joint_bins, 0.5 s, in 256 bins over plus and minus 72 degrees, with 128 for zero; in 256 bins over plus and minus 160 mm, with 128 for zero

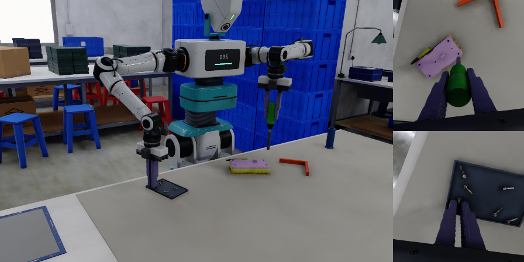R joints 63 86 -100 108 -105 56 -83, 311 -458 779, -1 0 -100, 94 33 -1, 9. L joints 102 18 -95 92 -79 88 13, 449 37 1028, 0 0 -100, 86 50 0, 32. Torso joints 409. Base. Camera 1428 -1003 1401, -79 53 -31, 55 83 3

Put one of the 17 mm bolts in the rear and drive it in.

127 127 128 127 128 127 128 11 128 128 128 128 128 128 128 0 128 128 128 128
